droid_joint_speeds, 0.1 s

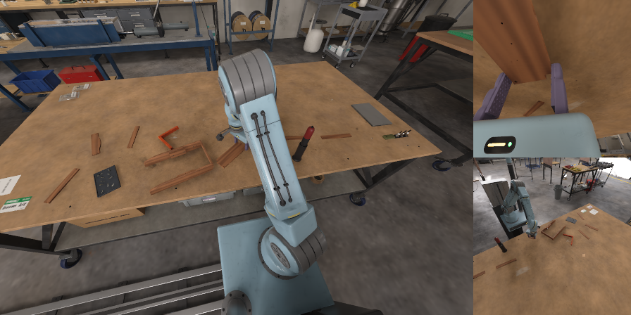R joints -23 36 -21 108 6 44 35, 548 62 95, 2 -2 -100, 81 58 1, 59. Torso joints 455. Base. Camera 13 170 675, 60 -12 -79, -20 -98 0

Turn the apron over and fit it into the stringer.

[-0.34, -0.02, 0.17, -0.07, -0.20, 0.05, -0.10, 0.29, 0.000, 0.000, 0.000, 0.00]
